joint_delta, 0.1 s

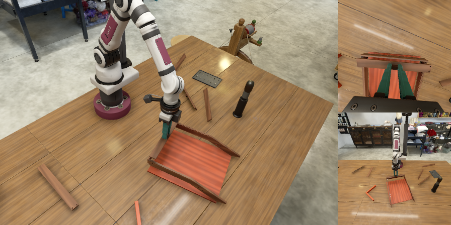R joints 3 23 118 -12 46 -30, 344 -16 113, -1 0 -100, -27 96 0, 17. Camera 682 -484 829, -41 56 -72, 75 65 8

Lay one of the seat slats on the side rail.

R500507502503489503494
